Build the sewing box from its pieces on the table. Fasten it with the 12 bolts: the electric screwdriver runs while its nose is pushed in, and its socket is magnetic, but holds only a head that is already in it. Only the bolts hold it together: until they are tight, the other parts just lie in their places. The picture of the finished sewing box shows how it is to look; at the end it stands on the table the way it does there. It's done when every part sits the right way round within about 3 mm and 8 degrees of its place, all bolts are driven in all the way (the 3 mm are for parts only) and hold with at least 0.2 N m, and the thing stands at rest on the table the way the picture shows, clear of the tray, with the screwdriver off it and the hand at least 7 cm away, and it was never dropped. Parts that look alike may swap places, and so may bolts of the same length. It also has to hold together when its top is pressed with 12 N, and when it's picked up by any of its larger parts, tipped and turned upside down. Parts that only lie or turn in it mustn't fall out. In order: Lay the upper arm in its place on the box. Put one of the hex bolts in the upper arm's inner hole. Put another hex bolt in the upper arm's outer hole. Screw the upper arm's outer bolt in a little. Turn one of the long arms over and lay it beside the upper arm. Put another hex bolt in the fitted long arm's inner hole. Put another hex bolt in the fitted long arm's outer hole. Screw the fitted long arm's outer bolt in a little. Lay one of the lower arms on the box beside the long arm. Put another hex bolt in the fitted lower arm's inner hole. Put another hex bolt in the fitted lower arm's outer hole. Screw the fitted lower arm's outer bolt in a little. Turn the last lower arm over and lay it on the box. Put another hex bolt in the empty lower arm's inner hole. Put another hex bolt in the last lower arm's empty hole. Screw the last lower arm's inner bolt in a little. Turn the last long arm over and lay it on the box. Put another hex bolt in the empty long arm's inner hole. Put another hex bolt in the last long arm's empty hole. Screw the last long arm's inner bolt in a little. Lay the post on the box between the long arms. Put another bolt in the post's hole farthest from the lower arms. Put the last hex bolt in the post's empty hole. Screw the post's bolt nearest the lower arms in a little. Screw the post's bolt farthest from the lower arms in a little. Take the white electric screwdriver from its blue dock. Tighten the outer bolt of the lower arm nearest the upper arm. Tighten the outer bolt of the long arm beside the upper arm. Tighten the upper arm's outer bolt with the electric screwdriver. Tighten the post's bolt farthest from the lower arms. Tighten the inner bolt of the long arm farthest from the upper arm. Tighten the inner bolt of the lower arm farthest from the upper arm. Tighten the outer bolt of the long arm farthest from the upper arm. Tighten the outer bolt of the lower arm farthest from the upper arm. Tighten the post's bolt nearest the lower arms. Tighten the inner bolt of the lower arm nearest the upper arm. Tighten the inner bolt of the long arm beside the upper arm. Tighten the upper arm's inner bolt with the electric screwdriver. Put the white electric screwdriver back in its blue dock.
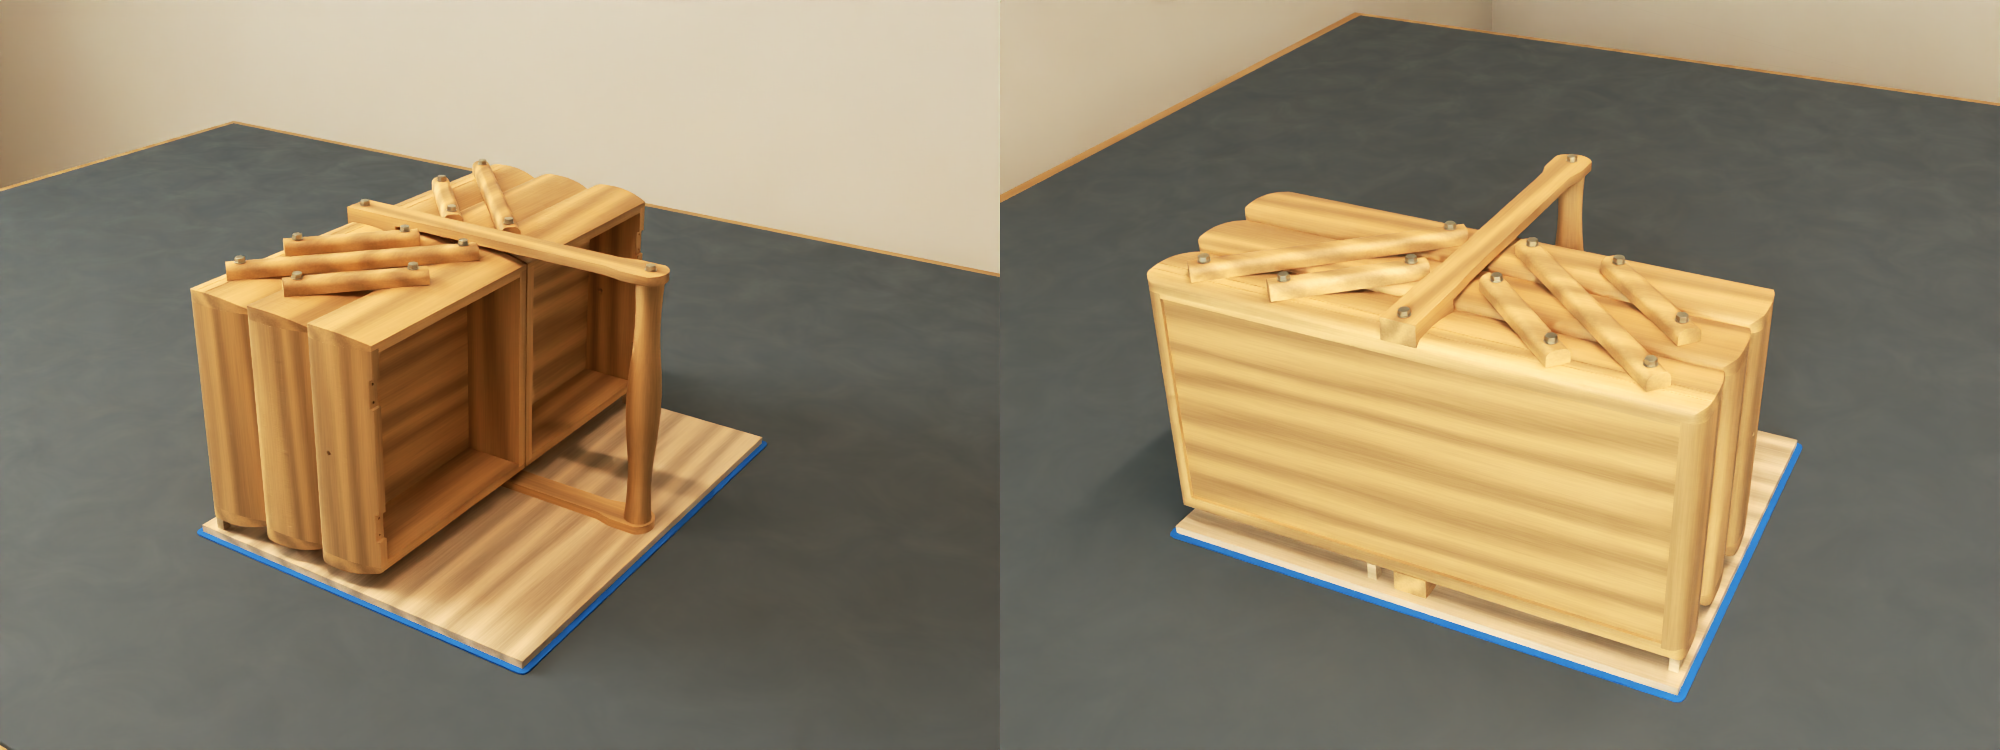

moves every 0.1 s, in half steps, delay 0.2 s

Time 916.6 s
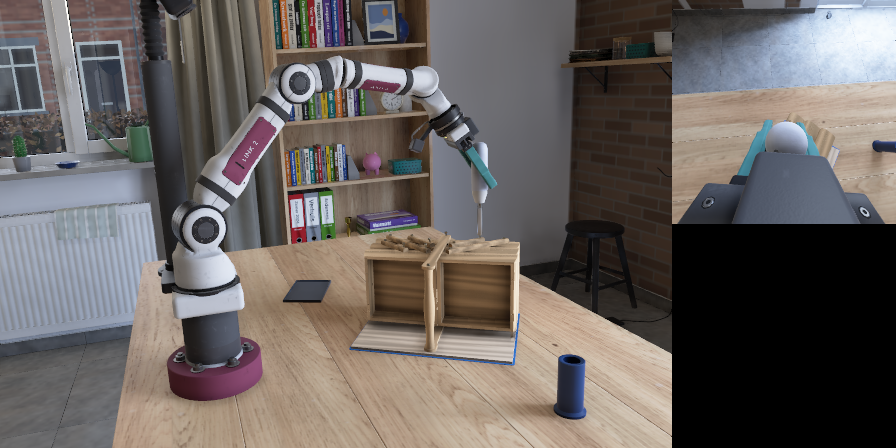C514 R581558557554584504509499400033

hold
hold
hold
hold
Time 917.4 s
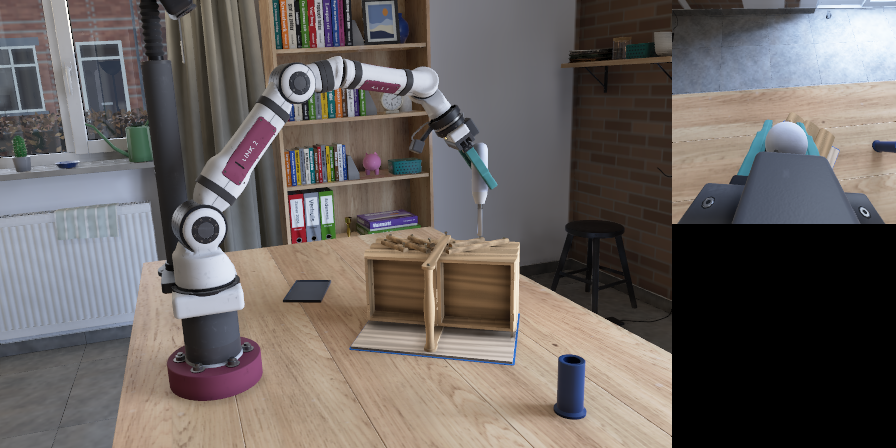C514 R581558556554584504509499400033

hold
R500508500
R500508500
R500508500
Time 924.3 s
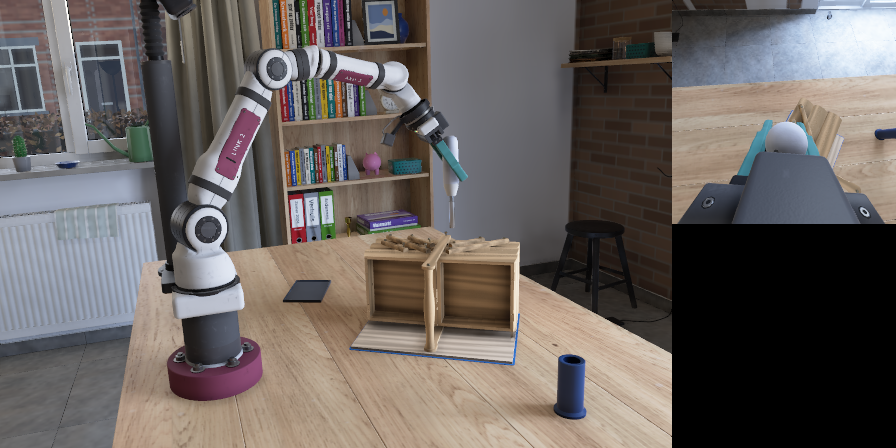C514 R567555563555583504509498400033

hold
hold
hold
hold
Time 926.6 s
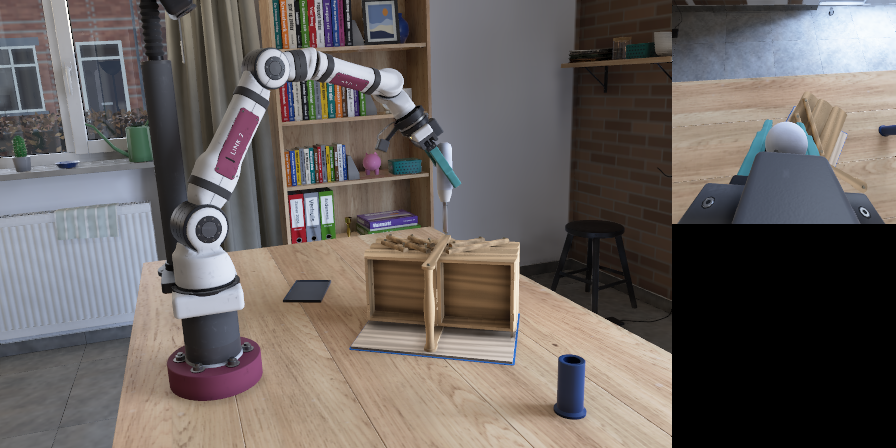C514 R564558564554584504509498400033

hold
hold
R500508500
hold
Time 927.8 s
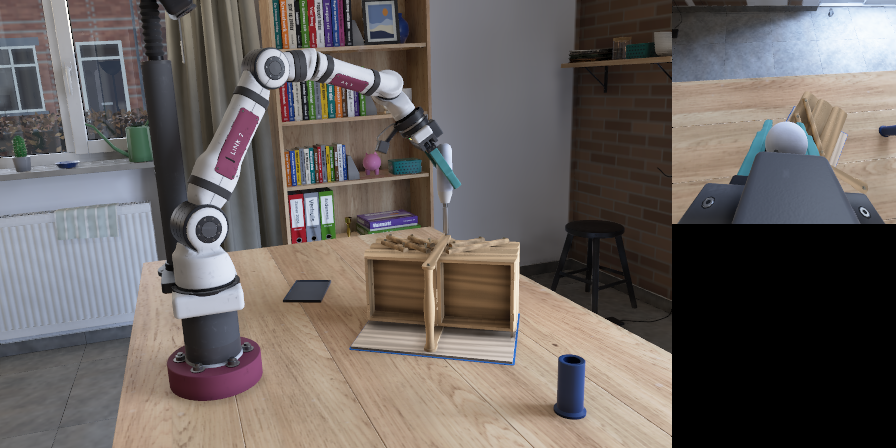C514 R565558564555584503509498400033

R499508498
hold
hold
hold
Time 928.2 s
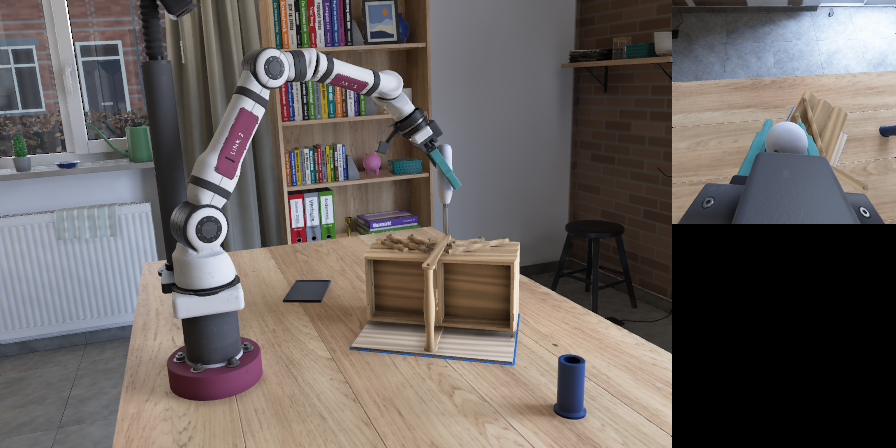C514 R564559564555584504509499400033

hold
hold
hold
hold
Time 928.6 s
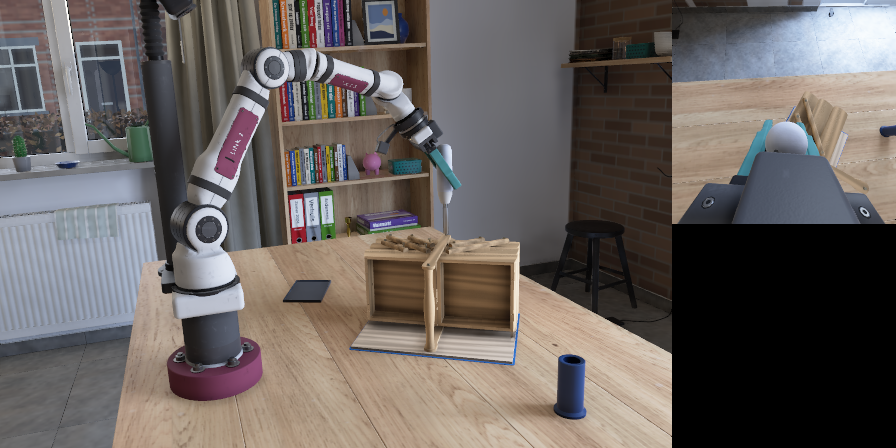C514 R564559564555584504509499400033

hold
R500508500
R500510500
hold
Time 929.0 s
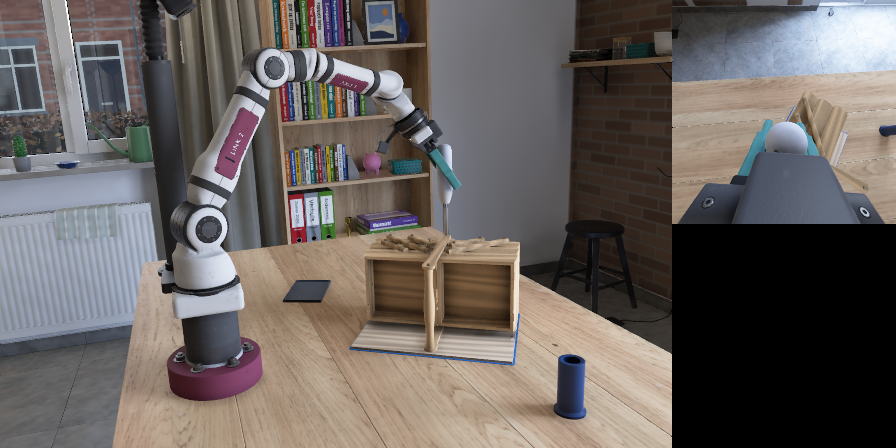C514 R564559564555584504509498400033

hold
hold
hold
hold
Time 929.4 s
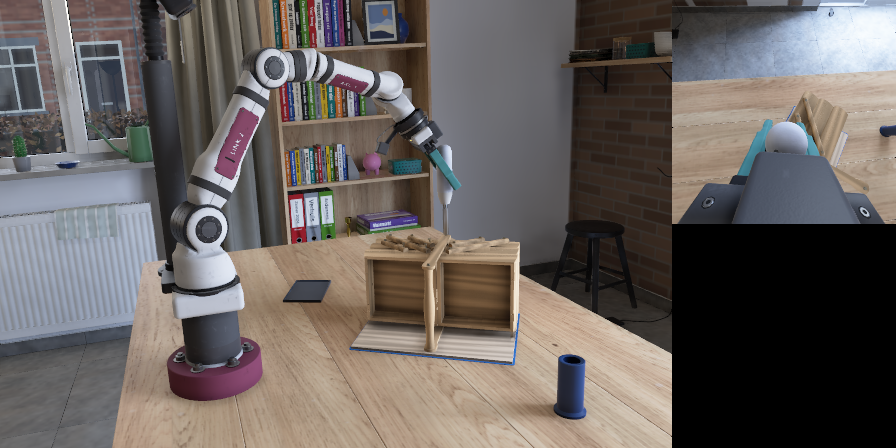C514 R564559564555584504509498400033

hold
hold
hold
R501508502
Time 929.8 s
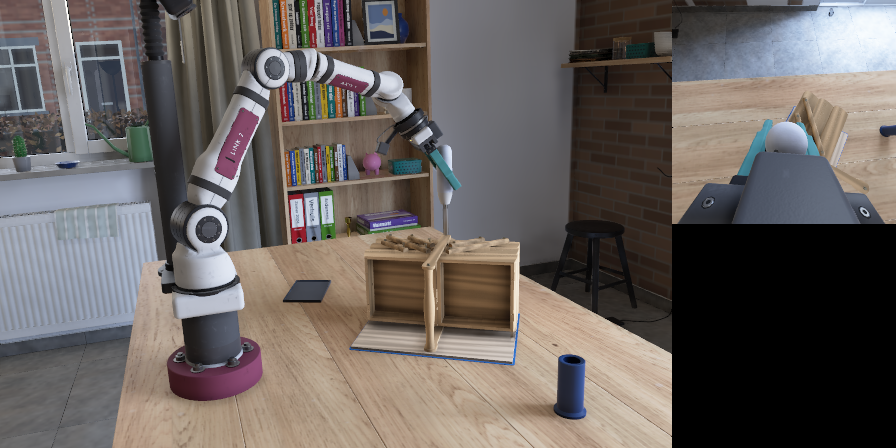C514 R564559564555584504509498400033

hold
R500508500
hold
R502508499
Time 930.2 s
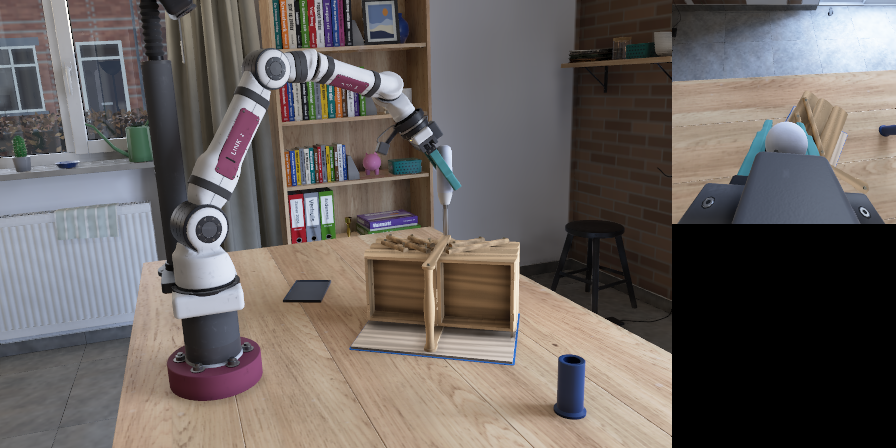C514 R564559564554584503509498400033

hold
hold
hold
hold
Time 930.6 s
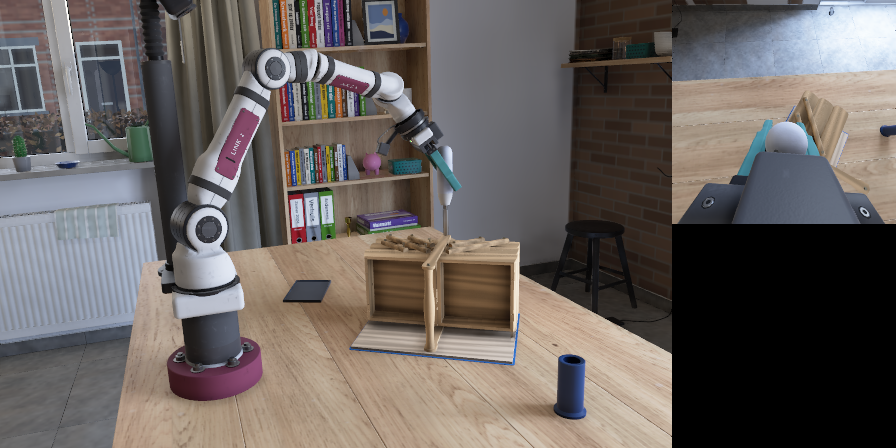C514 R565560564554584504509498400033

hold
R500508500
hold
hold
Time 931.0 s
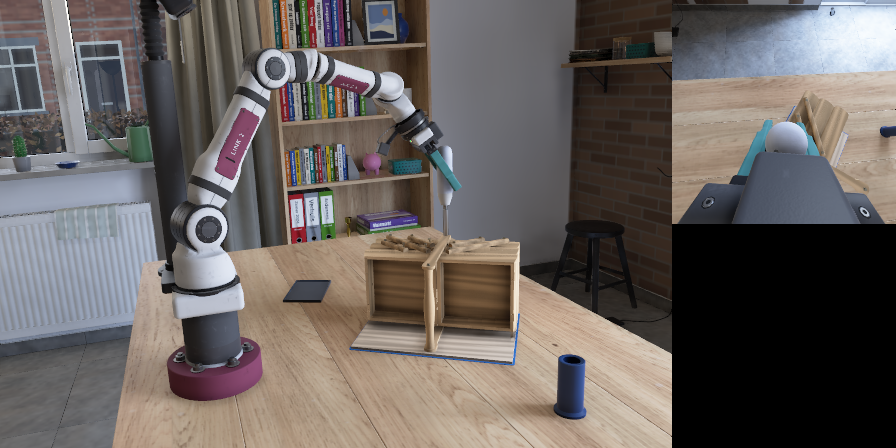C514 R565560564554584504509498400033

R500508500
hold
hold
R501510502
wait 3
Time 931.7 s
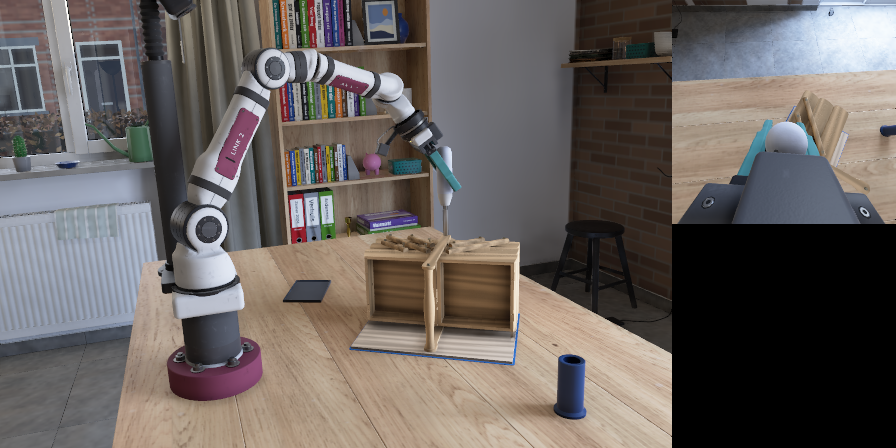C514 R564560564555584503509498400033

hold
hold
hold
hold
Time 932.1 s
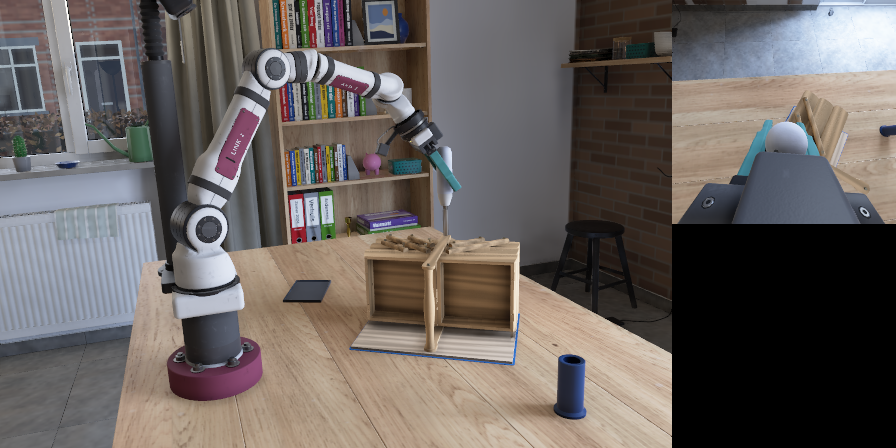C514 R564560564555584503509498400033

hold
hold
hold
hold
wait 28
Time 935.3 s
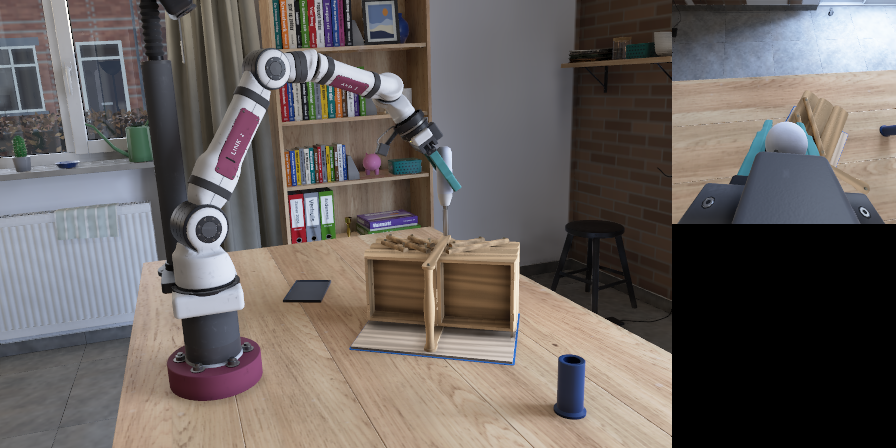C514 R564560564555584503509498400033

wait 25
R500508500
R500502500
R498492501
R499486503
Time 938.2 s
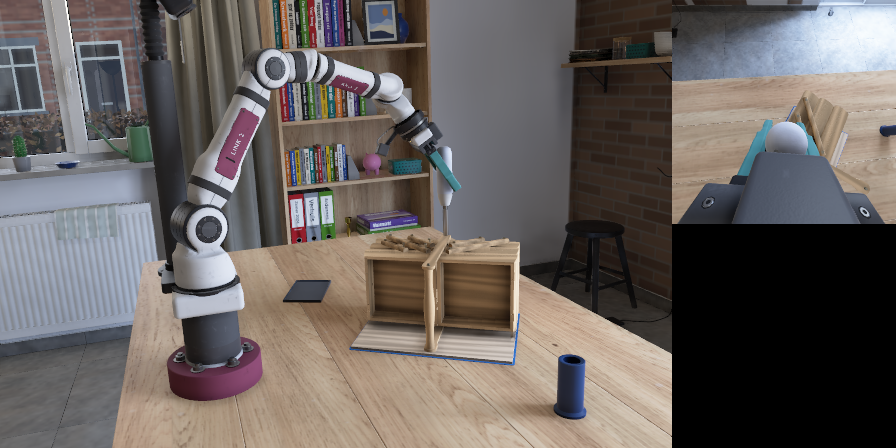C514 R564560564555584503509498400033

R499482503
R490476491
R477478475
R466486464
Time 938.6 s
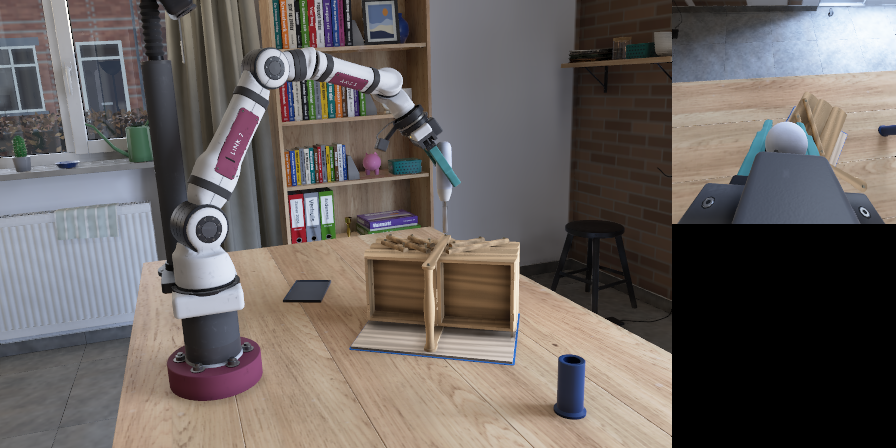C514 R564557565554584504509498400033

R460492458
R463500461
R471506469
R482508481
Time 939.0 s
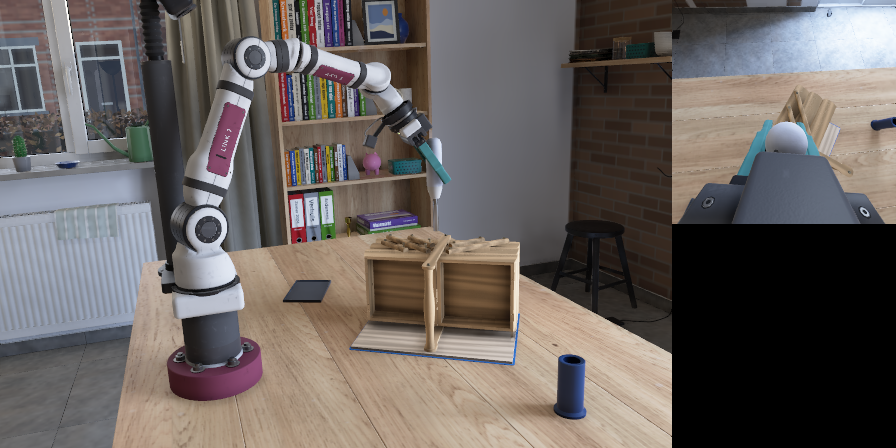C514 R557554557555583504509499400033

R491506493
R497504499
hold
R500500500
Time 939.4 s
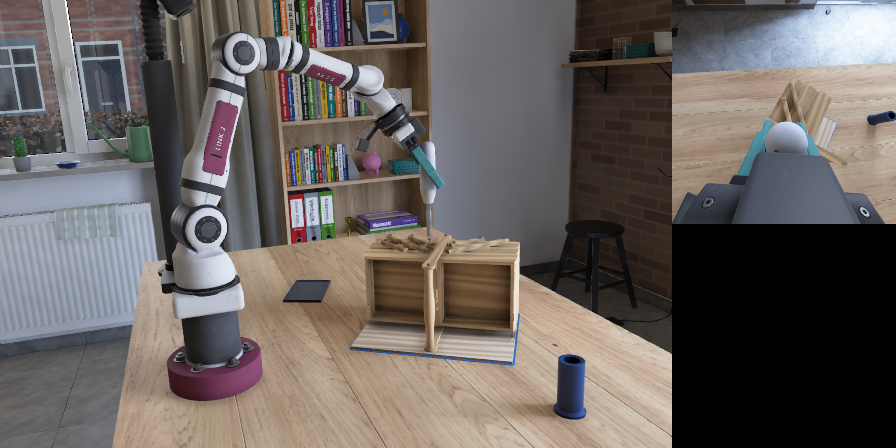C514 R554556554555584504509499400033

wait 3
R500500500
R502504499
R502504499
R499504498
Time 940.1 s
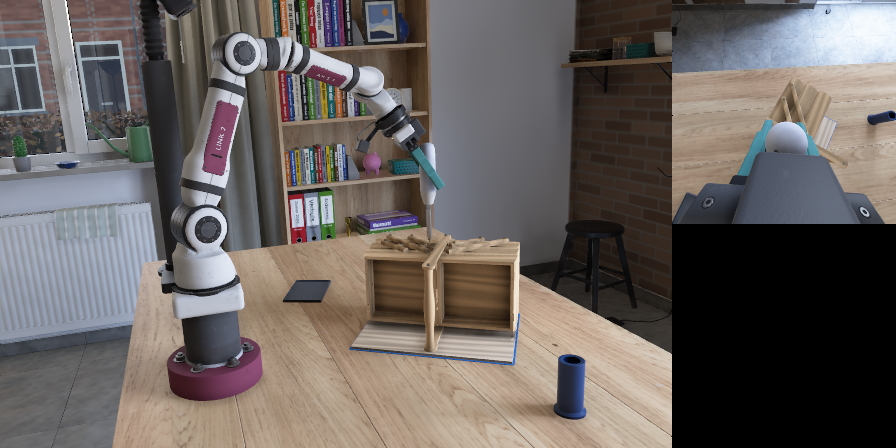C514 R554557554554584504509499400033

R500506500
R500508500
R503506501
hold
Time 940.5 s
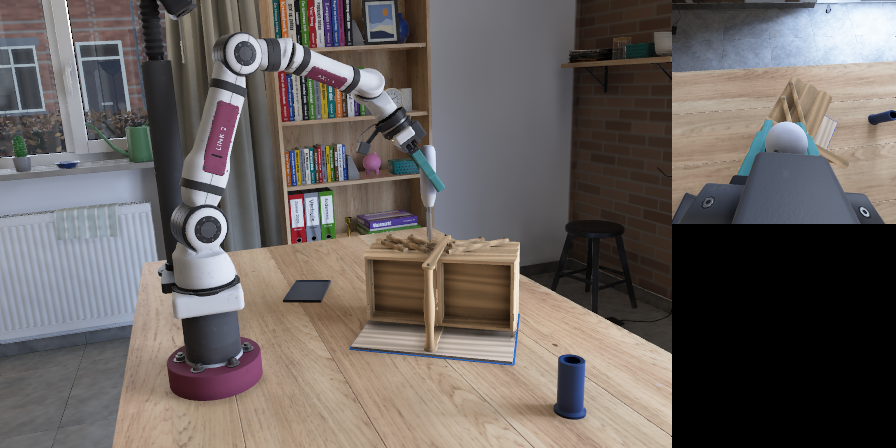C514 R554558553554584504509499400033

R500506500
hold
R500506500
hold
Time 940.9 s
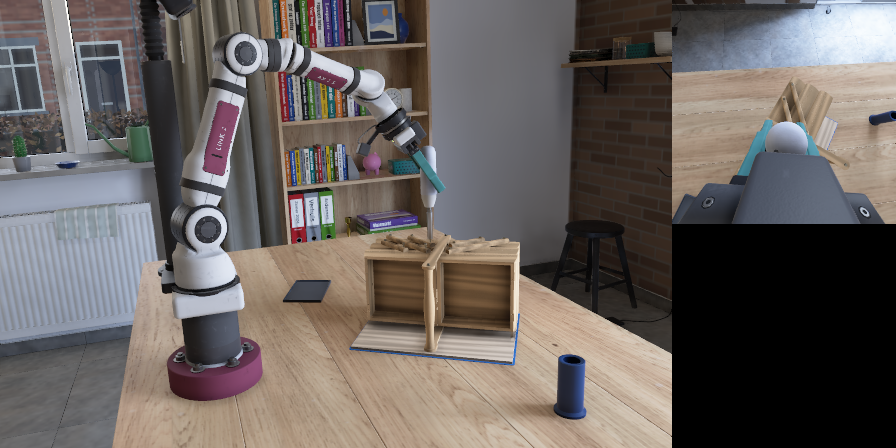C514 R554558554555584504509499400033

R500506500
R500508500
hold
R501506502
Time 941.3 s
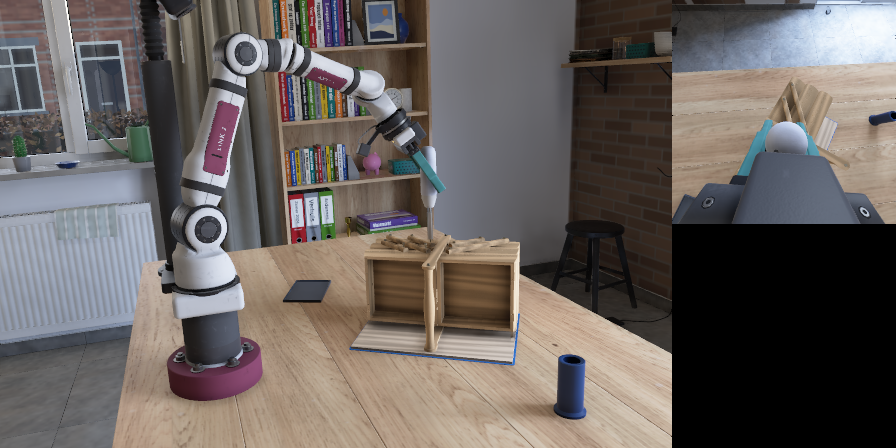C514 R554558554555584504509499400033

hold
hold
hold
R500504500
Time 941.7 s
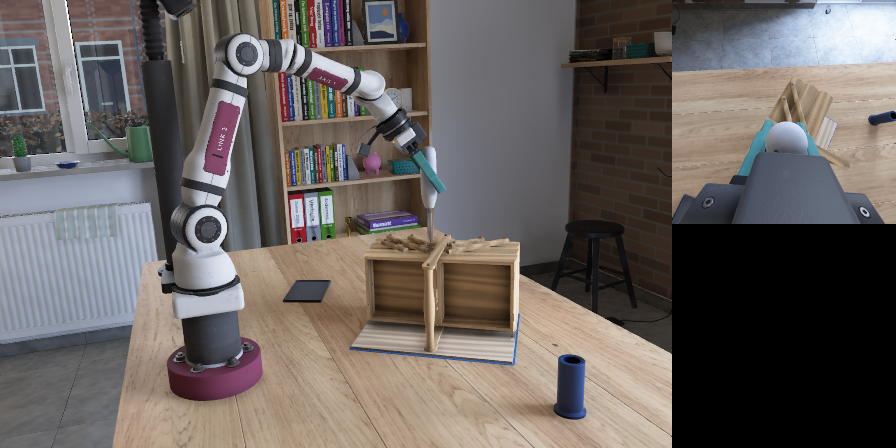C514 R554558554555584503509498400033

hold
hold
R500506500
R499508498
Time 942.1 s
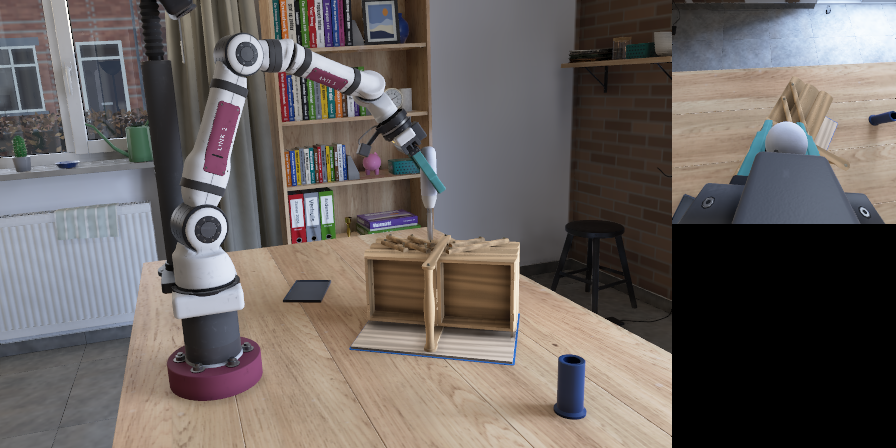C514 R554558554555584503509498400033

R499508498
hold
R500508500
hold
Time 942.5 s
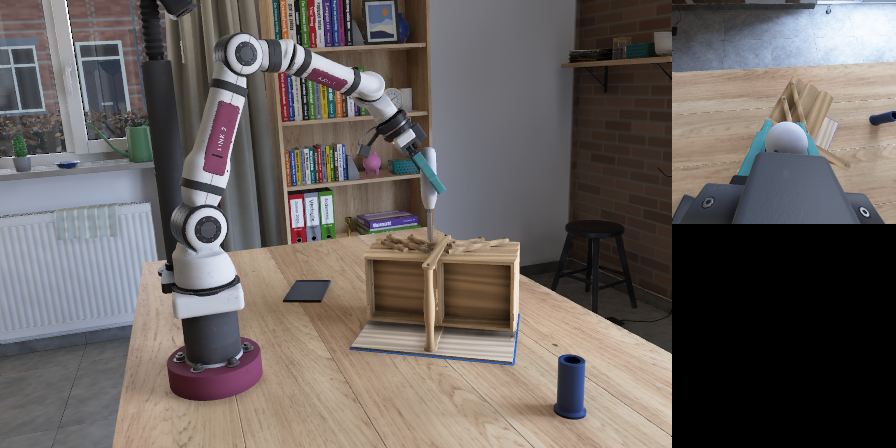C514 R554559554555584504509499400033

hold
hold
hold
R500508500
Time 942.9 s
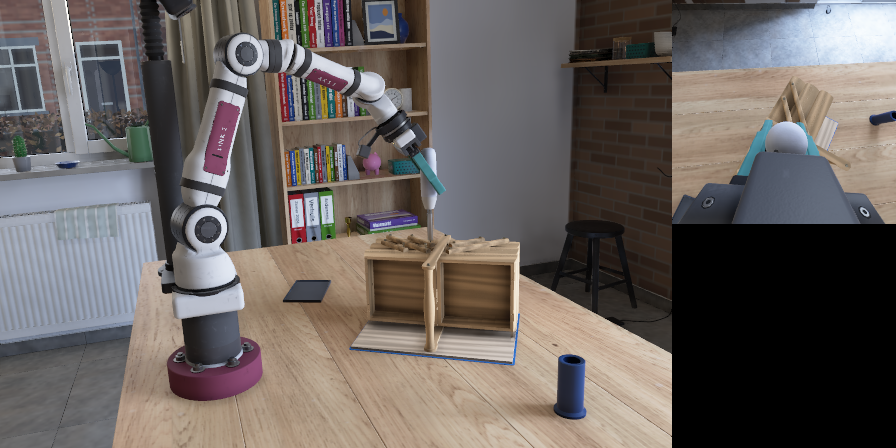C514 R554559554555584504509499400033

hold
hold
hold
R500508500
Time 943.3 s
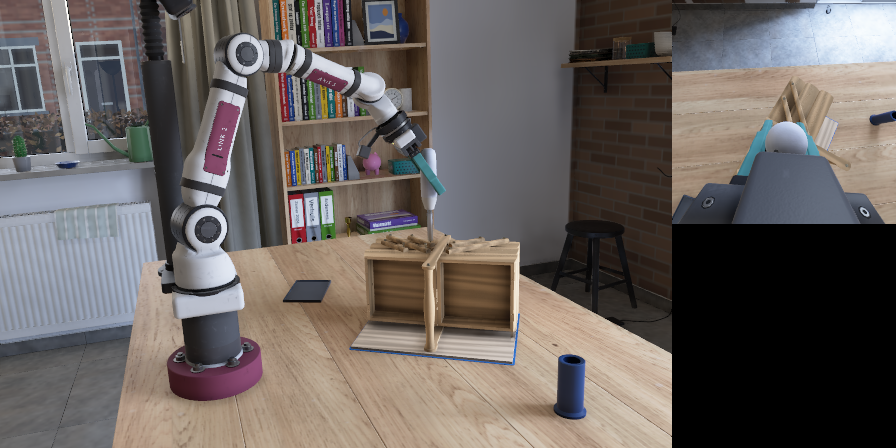C514 R554559554555584504509498400033

hold
hold
hold
R500508500
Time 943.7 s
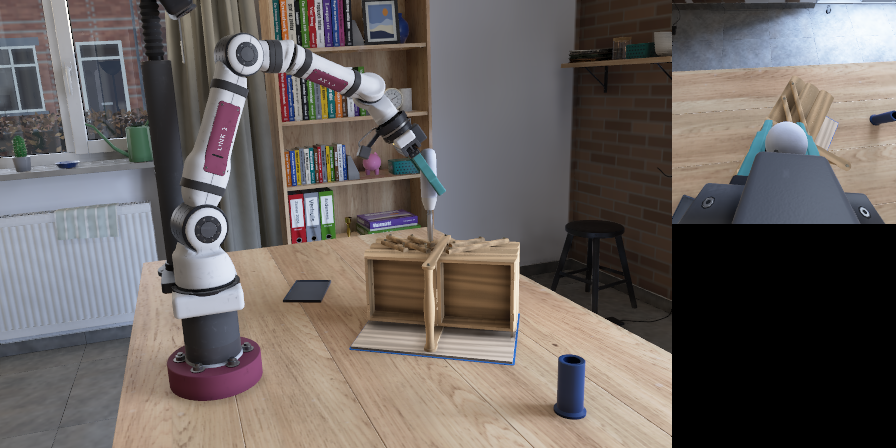C514 R554559554555584504509498400033

hold
hold
hold
hold
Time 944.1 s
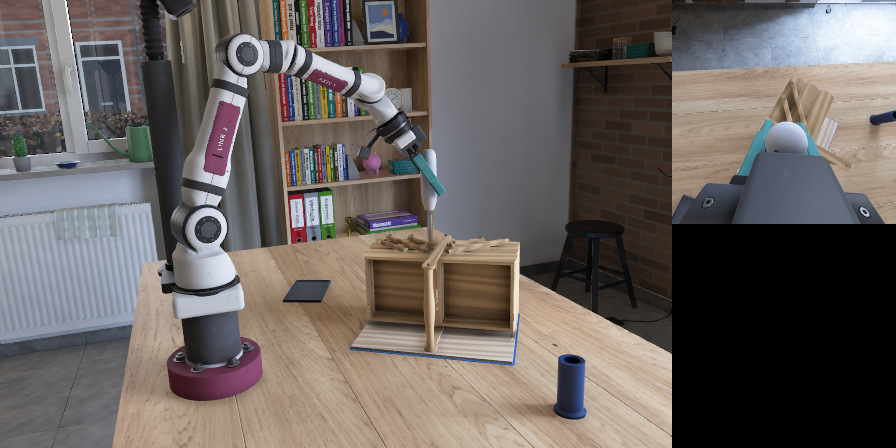C514 R554560554555584504509498400033

hold
hold
R498508501
hold
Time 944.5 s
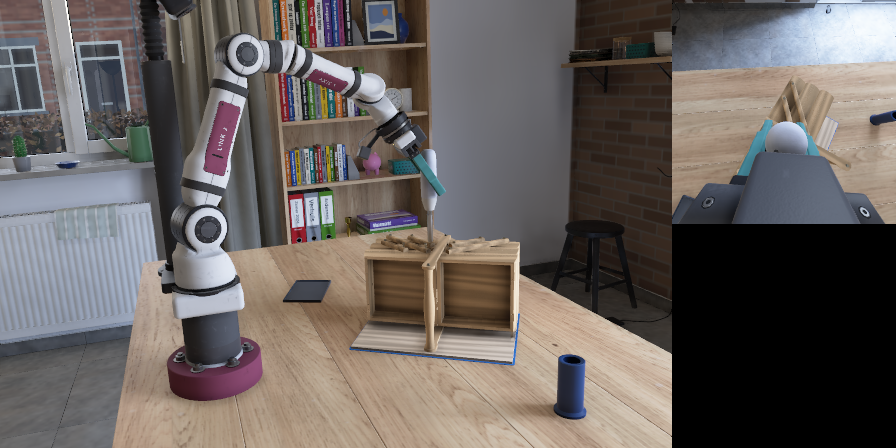C514 R554560554555584504509498400033

R500508500
hold
hold
R500508500
